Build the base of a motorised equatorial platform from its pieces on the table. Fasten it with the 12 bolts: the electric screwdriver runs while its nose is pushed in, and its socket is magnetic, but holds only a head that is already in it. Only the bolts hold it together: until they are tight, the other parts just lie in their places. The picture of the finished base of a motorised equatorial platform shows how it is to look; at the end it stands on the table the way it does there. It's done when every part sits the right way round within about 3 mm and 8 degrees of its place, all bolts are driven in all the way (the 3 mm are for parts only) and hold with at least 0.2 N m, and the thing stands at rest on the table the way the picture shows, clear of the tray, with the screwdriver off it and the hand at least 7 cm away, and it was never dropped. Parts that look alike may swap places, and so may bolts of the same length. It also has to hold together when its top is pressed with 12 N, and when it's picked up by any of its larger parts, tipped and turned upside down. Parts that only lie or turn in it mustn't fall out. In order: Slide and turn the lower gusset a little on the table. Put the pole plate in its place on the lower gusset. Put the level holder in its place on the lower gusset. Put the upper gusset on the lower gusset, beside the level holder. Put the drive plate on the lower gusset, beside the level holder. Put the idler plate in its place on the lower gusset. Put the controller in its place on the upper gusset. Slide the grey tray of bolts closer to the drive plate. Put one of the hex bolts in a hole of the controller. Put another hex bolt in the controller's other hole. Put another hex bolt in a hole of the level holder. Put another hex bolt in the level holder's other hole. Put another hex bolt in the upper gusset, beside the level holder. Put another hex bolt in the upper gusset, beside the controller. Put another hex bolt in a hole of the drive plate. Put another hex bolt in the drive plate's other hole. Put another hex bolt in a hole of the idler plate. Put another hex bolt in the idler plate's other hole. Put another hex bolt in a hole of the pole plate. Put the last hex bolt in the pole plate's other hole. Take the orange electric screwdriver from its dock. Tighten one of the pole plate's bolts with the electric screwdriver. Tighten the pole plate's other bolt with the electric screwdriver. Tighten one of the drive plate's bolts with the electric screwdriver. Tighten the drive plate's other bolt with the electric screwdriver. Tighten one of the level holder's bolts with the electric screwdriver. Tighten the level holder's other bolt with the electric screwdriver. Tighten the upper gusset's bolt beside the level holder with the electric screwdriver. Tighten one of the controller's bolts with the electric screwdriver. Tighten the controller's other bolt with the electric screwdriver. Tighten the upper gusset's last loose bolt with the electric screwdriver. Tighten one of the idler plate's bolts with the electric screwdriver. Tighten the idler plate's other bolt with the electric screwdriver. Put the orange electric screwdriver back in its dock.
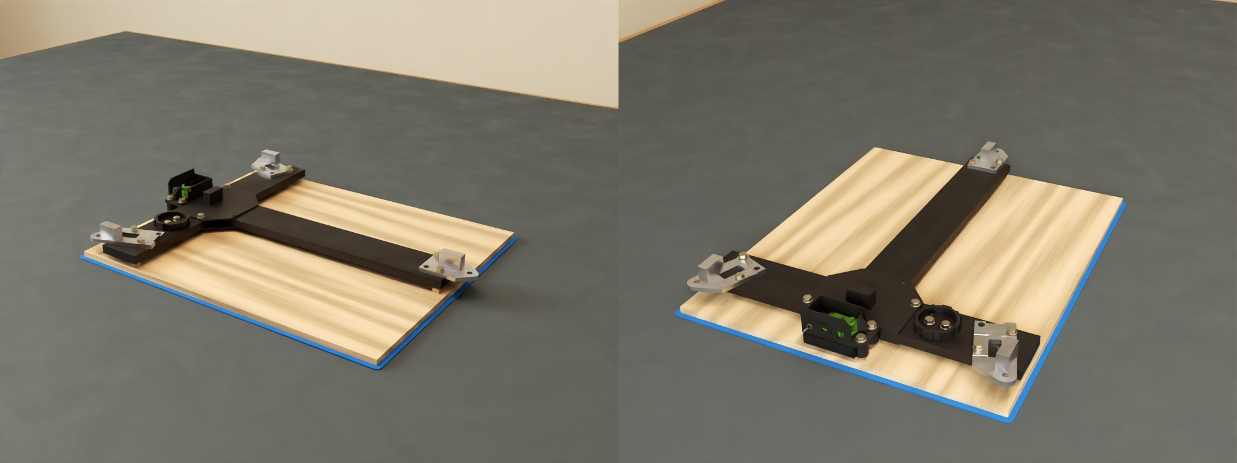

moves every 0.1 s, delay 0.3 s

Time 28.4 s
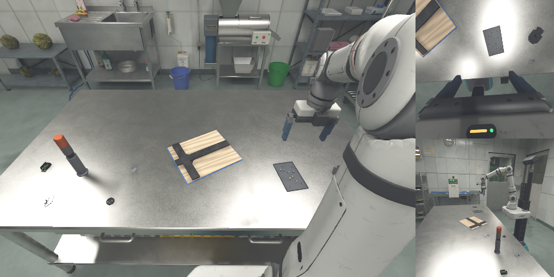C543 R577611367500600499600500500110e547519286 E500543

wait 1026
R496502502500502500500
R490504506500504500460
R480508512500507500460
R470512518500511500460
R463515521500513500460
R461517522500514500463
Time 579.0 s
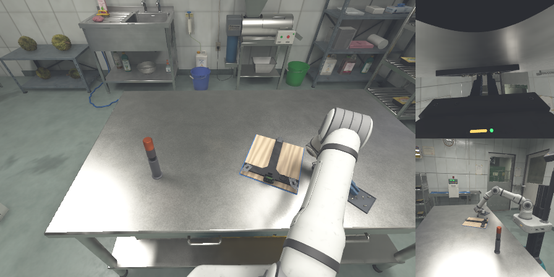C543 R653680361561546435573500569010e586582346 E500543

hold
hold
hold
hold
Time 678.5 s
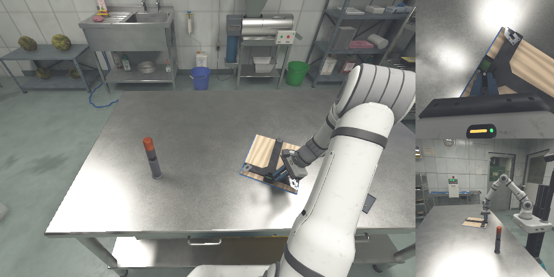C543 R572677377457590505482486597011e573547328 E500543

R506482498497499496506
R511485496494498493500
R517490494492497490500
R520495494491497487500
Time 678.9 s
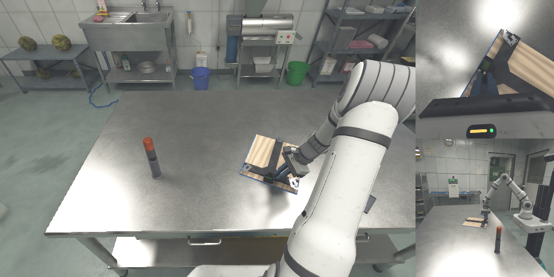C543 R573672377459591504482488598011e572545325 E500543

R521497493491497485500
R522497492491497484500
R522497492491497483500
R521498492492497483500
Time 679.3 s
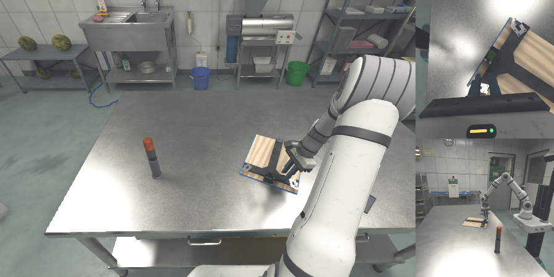C543 R582668374477597489477505597017e569542324 E500543

R521498493492498483500
R521498492493498482500
R521499492494497482500
R521499492494497482500
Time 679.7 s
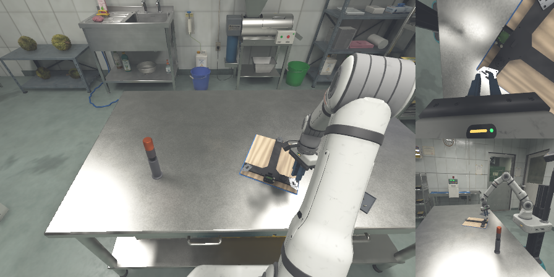C543 R592667370502597477477523594017e566542325 E500543

R521499492495497482500
R521499492496496482500
R521499492497496482500
R522500492497496482500
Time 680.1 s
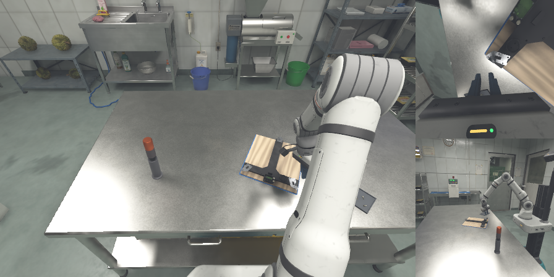C543 R600666367526592470480536591017e563542327 E500543

R523500492498495482500
R524500491500494482500
R525501490501494482500
R527502490502493483500
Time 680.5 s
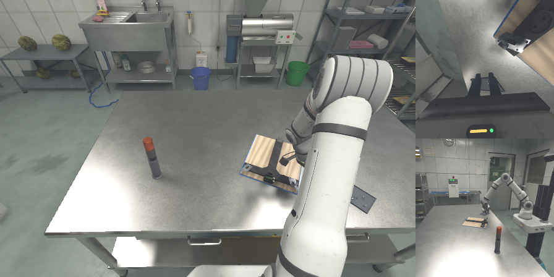C543 R610666364551580468486544589017e562544329 E500543

R529503490503493484500
R531503489506492485500
R531503489508491486500
R532504488510492489500
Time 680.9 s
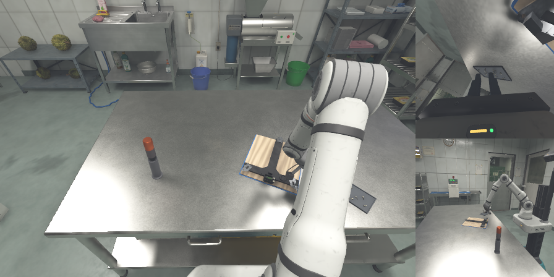C543 R621667360573564476489545588017e563546331 E500543

R532505488513492492500
R532505489515493494500
R531505489516493496500
R530505489517494499500
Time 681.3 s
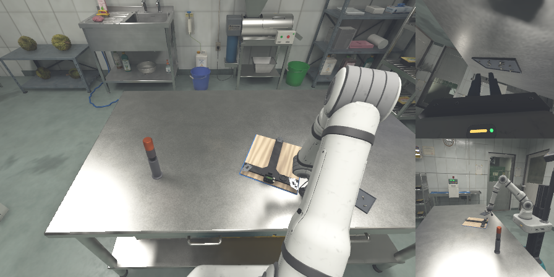C543 R636669355585552493486536592017e570549331 E500543

R527507489516495501500
R521509491514496501500
R515511495510497501500
R508510498506499501500
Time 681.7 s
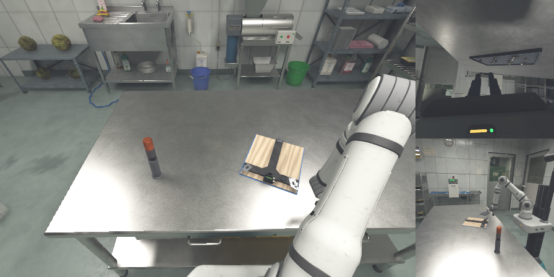C543 R650671350587547516477510597017e587552325 E500543

R503508499
hold
hold
R500500500
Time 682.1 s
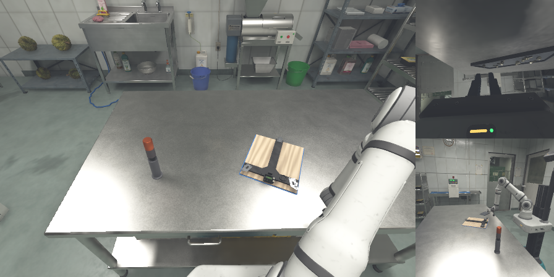C543 R654675349586546522475500597017e593555323 E500543

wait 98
R500501500500500500493
R500502500
R500503500500501499500
R500503500
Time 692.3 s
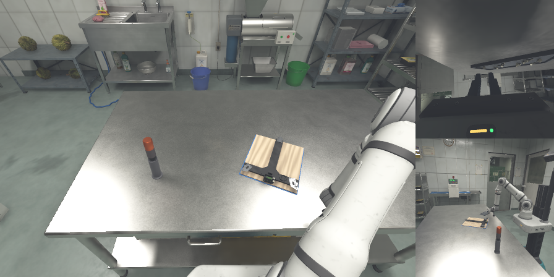C543 R654676349586546522475500597017e593557323 E500543

R500503500500501500500
R500504500
R500505501
R500505501
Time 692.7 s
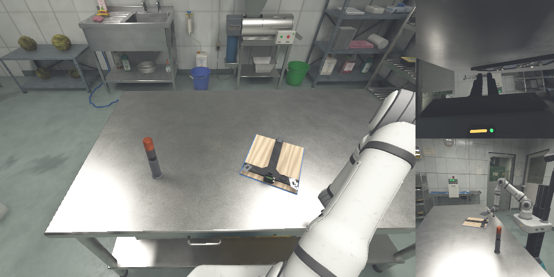C543 R654677348586546521476500597010e594558324 E500543

R500504500
R500503500
R500502500
hold
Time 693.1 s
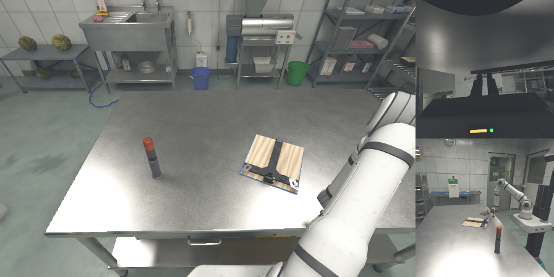C543 R654680349586546521476500597010e594560325 E500543

hold
hold
hold
hold
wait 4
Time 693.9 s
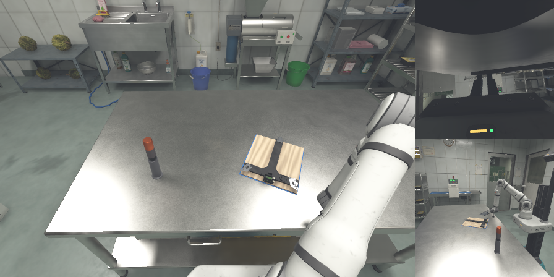C543 R654680349586546521476500597010e595560326 E500543

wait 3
R499501499
hold
hold
R499501500500500501497
hold
hold
R500501500500500500497
hold
hold
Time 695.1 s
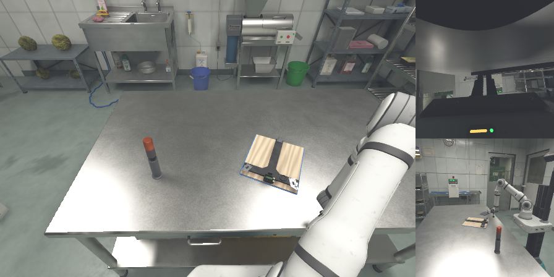C543 R654680349586546521476500597007e595560326 E500543

hold
hold
hold
hold
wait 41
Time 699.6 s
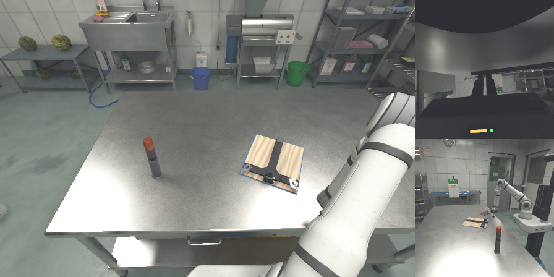C543 R654680349586546521477500597006e595560326 E500543

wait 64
R500500500
R500496500
R499491501500501501500
R494485502500502503500
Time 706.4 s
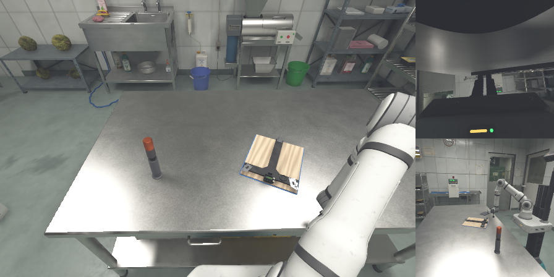C543 R654680349586546521477500597006e595560326 E500543

R488483505501503506500
R481485508502505509500
R474489510502508513500
R470492512502509515500
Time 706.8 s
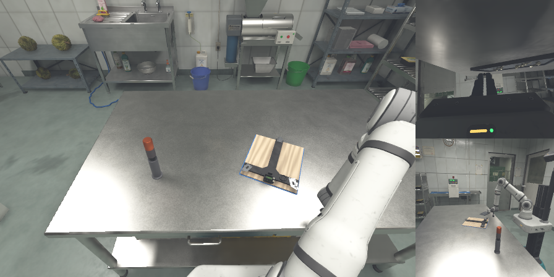C543 R652675349585549519478499598006e589554323 E500543

R469492513503509516500
R468493513503509516500
R468494513503509516500
R470495512503509515500
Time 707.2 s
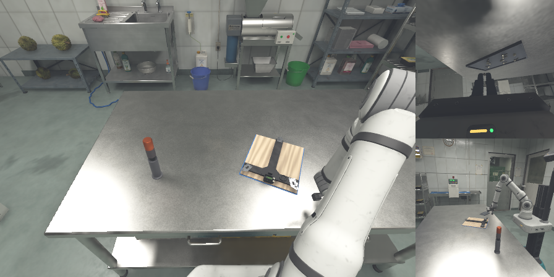C543 R641671354576564512491493599006e578544321 E500543

R473496511503508514500
R474497510502507513500
R476498510502507513500
R476498510502508513500
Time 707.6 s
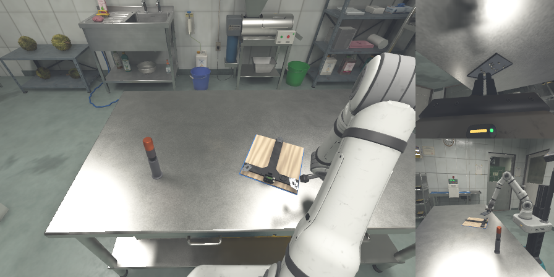C543 R629668359563578507505488599006e571539319 E500543

R476498510502508512500
R475500509502507512500
R475501510503507513500
R474501510503508514500
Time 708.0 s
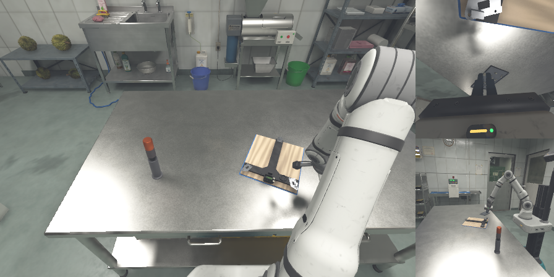C543 R616667364545589503520487597006e566536317 E500543

R472501511503508514500
R470501512503508515500
R469502512503509516500
R469503513503509516500
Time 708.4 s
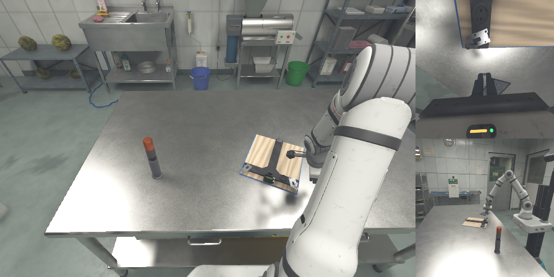C543 R607667368530595502532488594006e565535317 E500543

R468504512502509516500
R470506512502509515500
R475508510502508513500
R483511507502505509500
